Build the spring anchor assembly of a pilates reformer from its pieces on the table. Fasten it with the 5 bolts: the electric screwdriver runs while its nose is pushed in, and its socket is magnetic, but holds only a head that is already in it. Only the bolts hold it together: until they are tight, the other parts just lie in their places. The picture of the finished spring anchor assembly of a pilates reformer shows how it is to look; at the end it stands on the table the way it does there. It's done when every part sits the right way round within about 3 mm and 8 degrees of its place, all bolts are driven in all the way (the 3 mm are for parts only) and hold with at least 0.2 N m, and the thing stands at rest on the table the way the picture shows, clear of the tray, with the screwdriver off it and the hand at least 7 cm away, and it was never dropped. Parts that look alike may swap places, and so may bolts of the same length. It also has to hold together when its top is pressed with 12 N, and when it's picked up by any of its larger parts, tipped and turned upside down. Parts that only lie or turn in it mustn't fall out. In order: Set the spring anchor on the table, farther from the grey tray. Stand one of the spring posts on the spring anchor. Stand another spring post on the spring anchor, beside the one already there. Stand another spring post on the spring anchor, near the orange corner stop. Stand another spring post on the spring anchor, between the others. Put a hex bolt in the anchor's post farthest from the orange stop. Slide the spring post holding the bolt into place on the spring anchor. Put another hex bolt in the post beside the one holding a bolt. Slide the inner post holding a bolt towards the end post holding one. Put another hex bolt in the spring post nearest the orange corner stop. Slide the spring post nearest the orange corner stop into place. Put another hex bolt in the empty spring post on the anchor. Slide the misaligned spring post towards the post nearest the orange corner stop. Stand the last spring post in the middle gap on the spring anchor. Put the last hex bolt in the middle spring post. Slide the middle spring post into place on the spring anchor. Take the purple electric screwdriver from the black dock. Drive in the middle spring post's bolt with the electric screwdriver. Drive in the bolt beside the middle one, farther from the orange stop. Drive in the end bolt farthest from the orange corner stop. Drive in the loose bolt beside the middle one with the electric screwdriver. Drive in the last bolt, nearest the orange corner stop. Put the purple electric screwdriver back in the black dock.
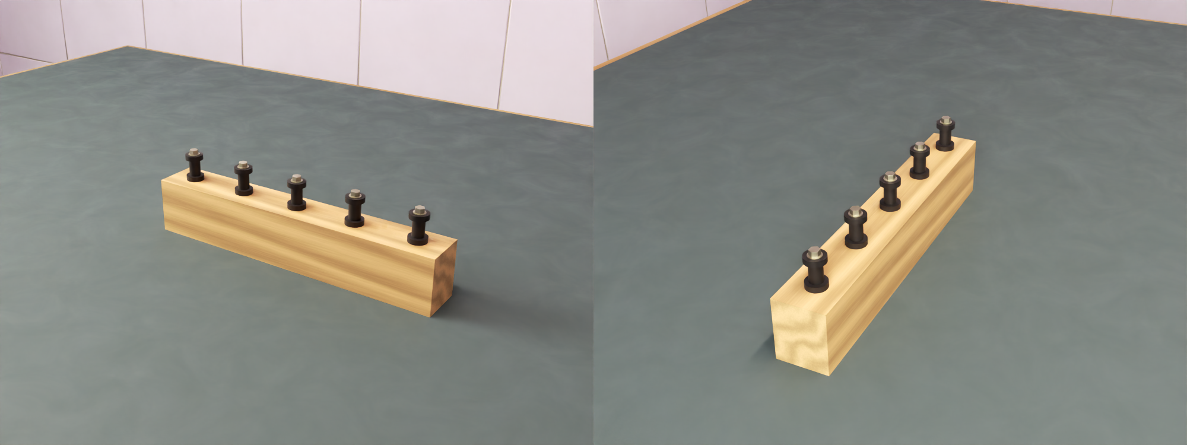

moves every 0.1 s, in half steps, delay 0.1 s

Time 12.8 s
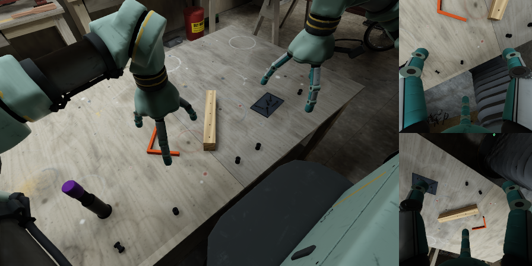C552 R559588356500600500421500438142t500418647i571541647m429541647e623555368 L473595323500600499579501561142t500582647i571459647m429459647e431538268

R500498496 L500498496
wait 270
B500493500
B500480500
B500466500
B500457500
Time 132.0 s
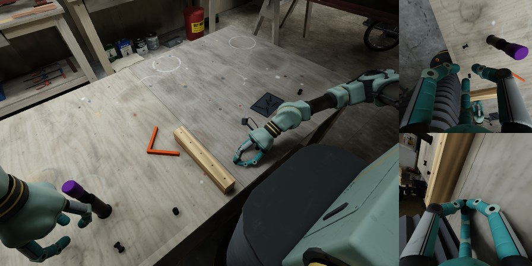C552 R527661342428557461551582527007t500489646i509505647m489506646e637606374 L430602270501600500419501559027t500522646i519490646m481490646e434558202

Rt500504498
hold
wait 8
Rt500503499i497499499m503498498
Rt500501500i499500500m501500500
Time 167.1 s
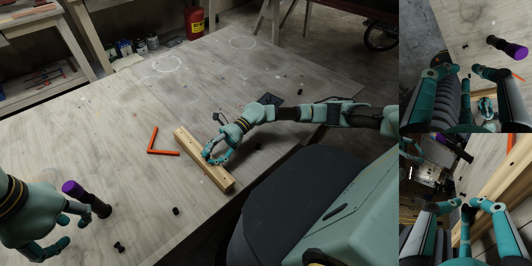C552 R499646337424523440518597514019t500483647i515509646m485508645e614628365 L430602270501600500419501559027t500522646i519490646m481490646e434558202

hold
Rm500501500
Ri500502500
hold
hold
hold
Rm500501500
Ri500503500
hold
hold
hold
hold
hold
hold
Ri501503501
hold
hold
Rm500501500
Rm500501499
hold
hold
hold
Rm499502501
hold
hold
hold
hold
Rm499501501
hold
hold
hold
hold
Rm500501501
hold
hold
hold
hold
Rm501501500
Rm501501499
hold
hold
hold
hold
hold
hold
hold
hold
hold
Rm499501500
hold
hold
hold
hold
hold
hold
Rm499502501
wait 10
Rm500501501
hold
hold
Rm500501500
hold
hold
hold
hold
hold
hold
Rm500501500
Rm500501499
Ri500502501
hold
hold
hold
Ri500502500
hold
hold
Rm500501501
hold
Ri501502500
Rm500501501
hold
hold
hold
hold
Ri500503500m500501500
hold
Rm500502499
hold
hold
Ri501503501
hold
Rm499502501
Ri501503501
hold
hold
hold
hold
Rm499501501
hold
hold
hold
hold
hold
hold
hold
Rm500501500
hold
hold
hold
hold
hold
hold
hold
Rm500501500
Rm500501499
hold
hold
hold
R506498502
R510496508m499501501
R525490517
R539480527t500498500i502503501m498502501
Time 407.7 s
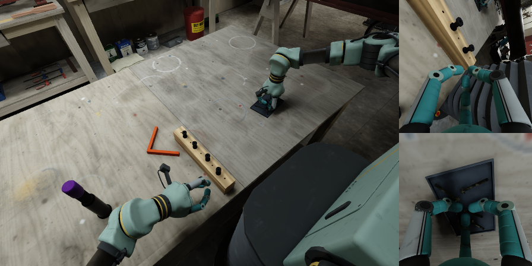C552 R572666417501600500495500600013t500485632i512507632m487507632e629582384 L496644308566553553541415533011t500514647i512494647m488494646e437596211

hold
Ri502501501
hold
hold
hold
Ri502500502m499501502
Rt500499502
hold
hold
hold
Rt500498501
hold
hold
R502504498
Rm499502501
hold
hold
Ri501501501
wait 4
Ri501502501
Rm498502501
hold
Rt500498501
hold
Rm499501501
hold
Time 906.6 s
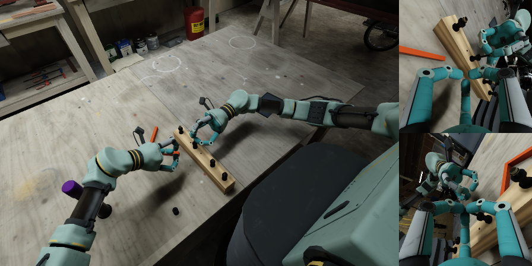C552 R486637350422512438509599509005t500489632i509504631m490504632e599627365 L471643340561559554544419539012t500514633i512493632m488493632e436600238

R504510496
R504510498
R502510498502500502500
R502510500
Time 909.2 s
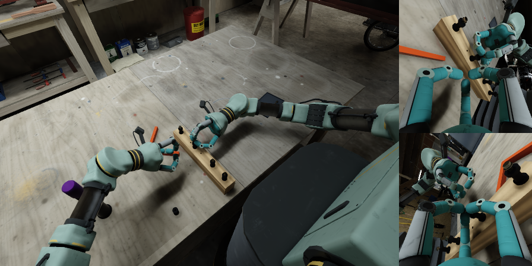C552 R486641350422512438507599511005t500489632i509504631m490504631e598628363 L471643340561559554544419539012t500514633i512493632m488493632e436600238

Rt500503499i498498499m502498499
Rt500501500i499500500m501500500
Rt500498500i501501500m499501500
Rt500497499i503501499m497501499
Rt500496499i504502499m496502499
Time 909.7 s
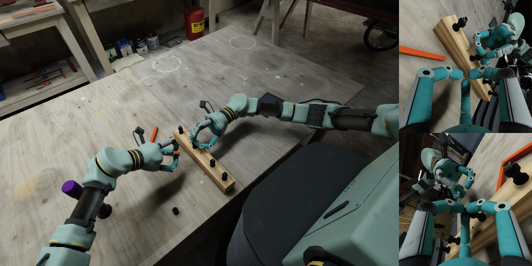C552 R486641350422512438507599511007t500488632i509505632m490505632e598628363 L471643340561559554544419539012t500514633i512493632m488493632e436600238

Rt500492501i508504500m493504500
Rt500490501i509506501m491505501
Rm493505501
Rt500496500
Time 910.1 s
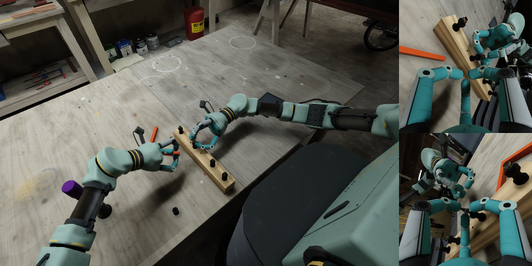C552 R486641350422512438507599511025t500478633i517510632m482509632e598628363 L471643340561559554544419539012t500514633i512493632m488493632e436600238

Rm498502501
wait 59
R502496498502500498500
R502496498508500492500
R504494498515500481500
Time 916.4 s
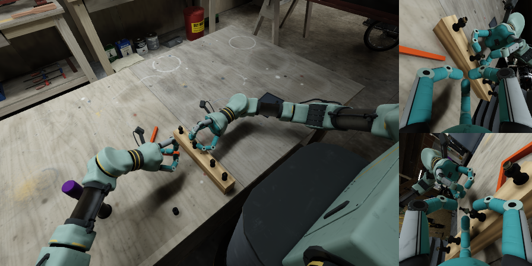C552 R486641350422512438507599511031t500476632i520512632m479512633e598628363 L471643340561559554544419539012t500514633i512493632m488493632e436600238

R504492498527500467500
R504490498536500453500
R502488498542502441500
R502486500544504432500
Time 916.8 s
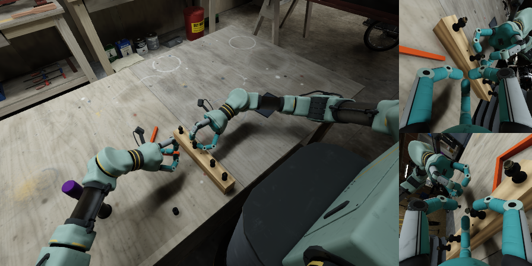C552 R486641350425530440521595521031t500476632i520512632m479512633e599622369 L471643340561559554544419539012t500514633i512493632m488493632e436600238

R502486500542510427500
R502486502535518423500
R502486500529530423500
R502486502521542423500
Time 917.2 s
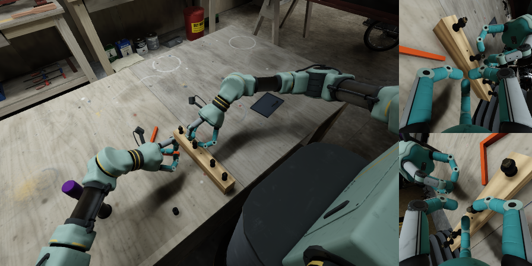C552 R486641350444570455558572539031t500476632i520512632m479512633e588597381 L471643340561559554544419539012t500514633i512493632m488493632e436600238

R500488500514556427500
R500490500508568430500
R502492500506576436500
R502494498508582440500
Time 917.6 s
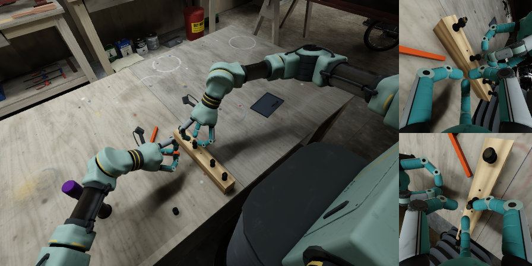C552 R486640350463588470586545526031t500476632i520512632m479512633e578587381 L471643340561559554544419539012t500514633i512493632m488493632e436600238

R502496498512586444500
R500498498514588447500t500501500m501500500
R500502498516588453500
R500510498517582461500
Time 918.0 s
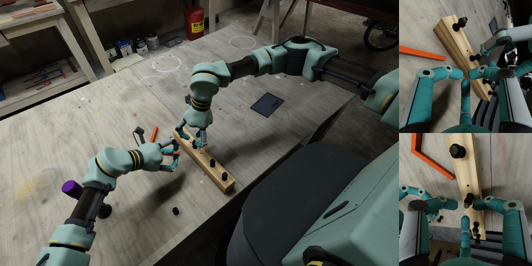C552 R487641351485598488597512480031t500476632i520512632m480512633e562577376 L471643340561559554544419539012t500514633i512493632m488493632e436600238

R502520496515568471500
R502530498513548482500
R502538498508528490500
R504542500
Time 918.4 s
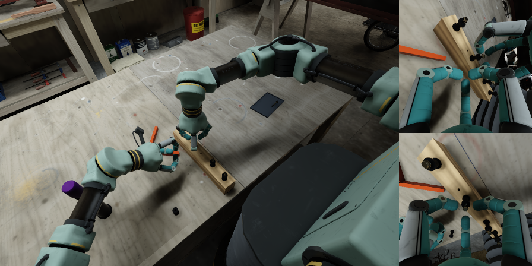C552 R487643351498600498587501450030t500477632i520512632m480512633e555576372 L471643340561559554544419539012t500514633i512493632m488493632e436600238

R504538500
R504528500
hold
hold
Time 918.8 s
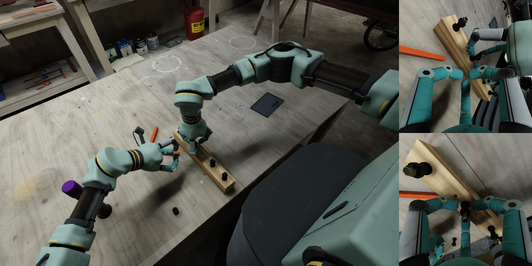C552 R487649351500600499584500445030t500477632i520512632m480512633e554580371 L471643340561559554544419539012t500514633i512493632m488493632e436600238

hold
hold
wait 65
Rt500505500i496498500m504497500
hold
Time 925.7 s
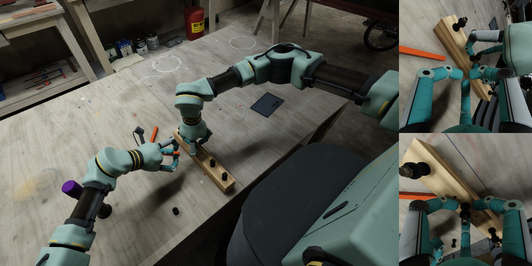C552 R487650351500600499584500445030t500477632i520512632m480512633e554580371 L471643340561559554544419539012t500514633i512493632m488493632e436600238

Rm504497500
Rt500503500i496498500m504497500
Rt500503500i496498500m504498500
Rt500503500i496498500m505498500
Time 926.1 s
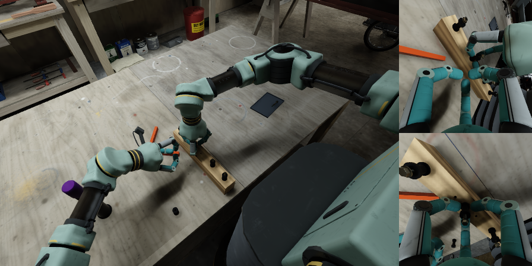C552 R487650351500600499584500445018t500483633i515509632m486508633e554580371 L471643340561559554544419539012t500514633i512493632m488493632e436600238

Rt500504500i496497500m505498500
Rt500504500i496497500m505497500
Rt500504500i496497500m504497500
Rt500502500i496498500m502498500
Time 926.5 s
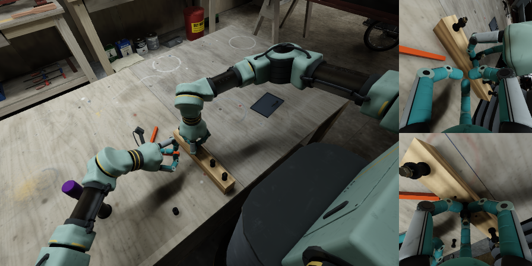C552 R487650351500600499584500445009t500487633i511506633m490506633e554580371 L471643340561559554544419539012t500514633i512493632m488493632e436600238

Rt500501498i498499498m503498497
Rt500502498i496498497m504497496
hold
Ri497498497m503498497
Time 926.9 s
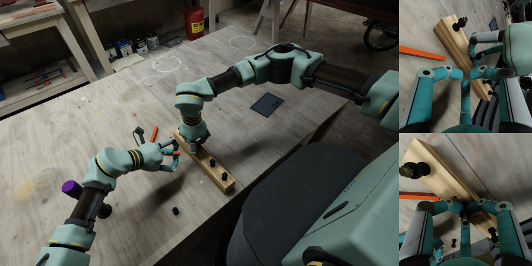C552 R487650351500600499584500445007t500487632i510506632m491505632e554580371 L471643340561559554544419539012t500514633i512493632m488493632e436600238

Rm503499498
hold
Ri497498498
hold
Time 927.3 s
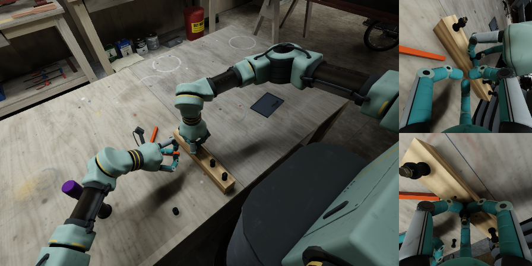C552 R487650351500600499584500445007t500487632i510506632m491505632e554580371 L471643340561559554544419539012t500514633i512493632m488493632e436600238

hold
Rt500503498
hold
hold
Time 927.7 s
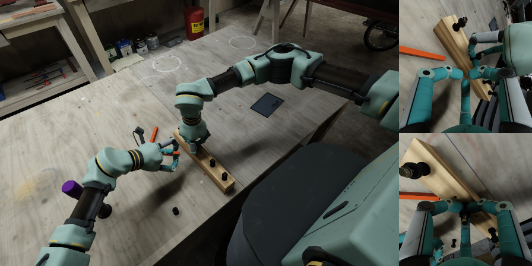C552 R487650351500600499584500445007t500487632i510506632m491505632e554580371 L471643340561559554544419539012t500514633i512493632m488493632e436600238

Rm503498498
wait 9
Ri497498498
hold
hold
hold
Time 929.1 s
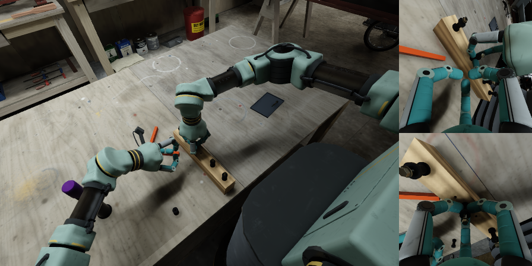C552 R487650351500600499584500445007t500487632i510506632m491505632e554580371 L471643340561559554544419539012t500514633i512493632m488493632e436600238

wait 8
Rm502498498
Rm502498499
hold
hold
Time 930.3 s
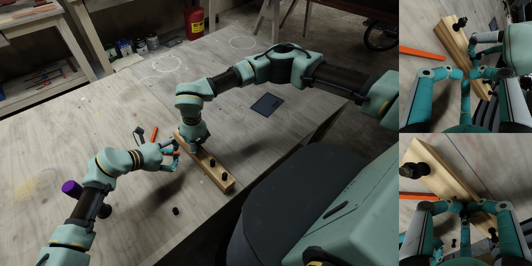C552 R487650351500600499584500445007t500487632i510506632m491505632e554580371 L471643340561559554544419539012t500514633i512493632m488493632e436600238

hold
Rm503498498
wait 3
R500498500
R498496504
